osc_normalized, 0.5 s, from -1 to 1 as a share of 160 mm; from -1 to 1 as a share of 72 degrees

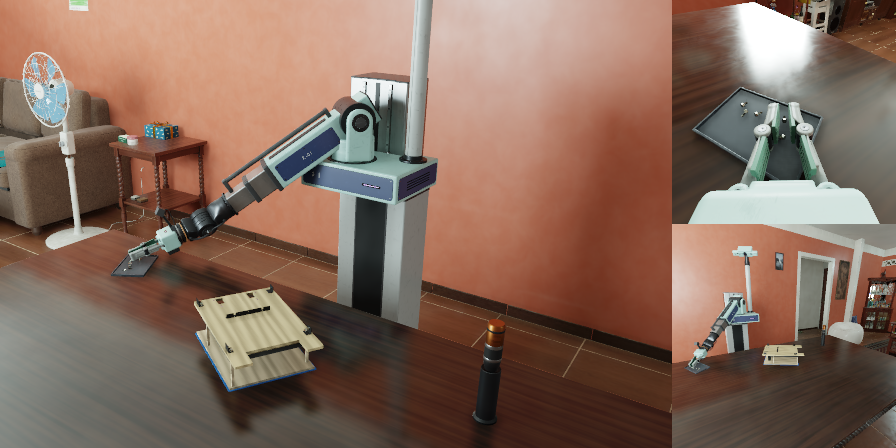R 586 -429 26, 83 -47 -31, -49 -87 0, 11. Base. Camera 1731 1055 792, -78 -52 -35, -56 83 3

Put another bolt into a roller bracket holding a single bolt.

[0.000, 0.001, -0.035, 0.000, 0.000, 0.000, 0.76, 0.000, 0.000, 0.000]
